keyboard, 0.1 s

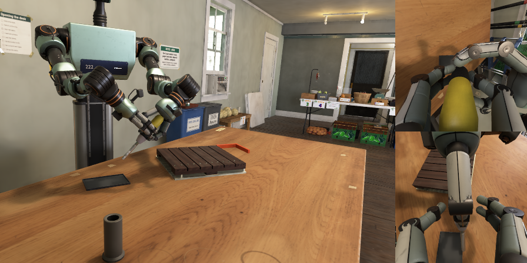R -167 215 964, 57 72 40, 57 2 -82, 57, tips 0 -38 145, 12 37 146, -12 36 147. L -169 223 960, -58 71 -41, -57 -71 -41, 23, tips 0 20 145, 12 -18 146, -12 -21 146. Base. Camera 1168, 1 21 98, 100 -5 0

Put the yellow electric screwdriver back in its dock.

R> f1 L> x15
